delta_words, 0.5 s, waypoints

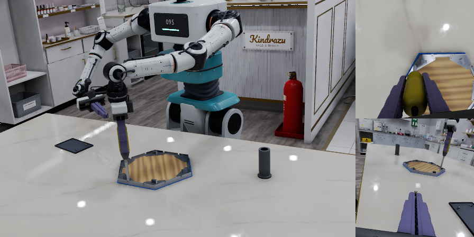R -380 640 1911, 57 23 -79, -81 0 -59, 2. L -224 579 1378, 0 100 0, -18 0 98, 34. Base. Camera 721, -2 34 94, 100 7 0

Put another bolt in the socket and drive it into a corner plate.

R right 0 tipaway 0 close 2 L up 6 tipaway 0 close 10 B500500500
